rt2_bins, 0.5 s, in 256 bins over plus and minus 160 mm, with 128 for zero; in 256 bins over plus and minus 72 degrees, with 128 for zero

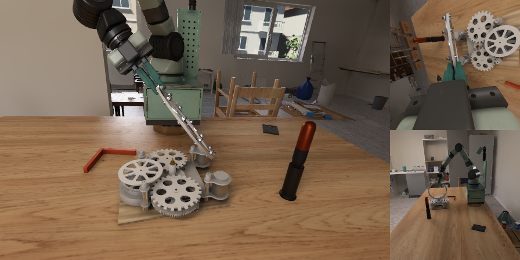R 434 -59 1054, 18 63 -75, 8 -77 -63, 9. Camera 930 -52 1158, -90 16 -40, 15 99 6

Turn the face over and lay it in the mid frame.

0 129 128 105 129 128 129 255
